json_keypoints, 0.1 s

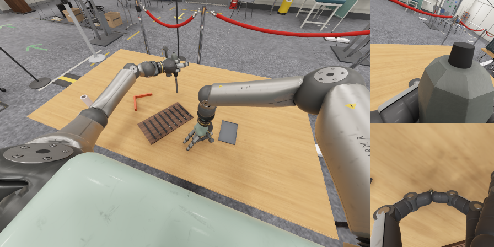R 453 53 20, -12 -4 -99, -67 74 5, 0, tips 0 -8 129, 23 91 139, 0 6 130, -23 91 139. L 788 270 240, 78 -61 -15, -55 -77 31, 0, tips 0 4 140, 23 33 49, 0 18 74, -23 33 49. Base. Head 20 55. Camera 124 28 640, 54 20 -82, 35 -94 0
{"right": {"points": [467.3, 58.4, 138.9, 459.5, 45.8, 19.4, 446.2, 60.6, 20.4], "thumb": [0.0, -8.5, 128.6], "index": [23.0, 90.8, 138.7], "middle": [0.0, 5.9, 130.3], "ring": [-23.0, 91.0, 138.5]}, "left": {"points": [694.4, 343.1, 258.1, 782.0, 261.9, 243.4, 793.0, 277.3, 237.2], "thumb": [0.0, 4.1, 139.6], "index": [23.0, 33.0, 49.2], "middle": [0.0, 17.6, 74.2], "ring": [-23.0, 33.4, 48.8]}, "base": [0.0, 0.0, 0.000], "head": [0.354, 0.959]}

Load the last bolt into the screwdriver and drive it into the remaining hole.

{"right": {"points": [466.6, 58.8, 144.1, 458.8, 45.9, 24.6, 445.1, 61.1, 25.6], "thumb": [0.0, -6.6, 127.5], "index": [23.0, 89.2, 139.6], "middle": [0.0, 1.6, 127.8], "ring": [-23.0, 90.1, 138.9]}, "left": {"points": [694.2, 343.2, 259.4, 781.8, 262.0, 243.9, 792.8, 277.5, 237.6], "thumb": [0.0, -3.3, 137.1], "index": [17.0, -12.0, 21.2], "middle": [6.0, -11.4, 21.3], "ring": [-16.0, -14.6, 19.8]}, "base": [-0.1, 0.2, 0.000]}
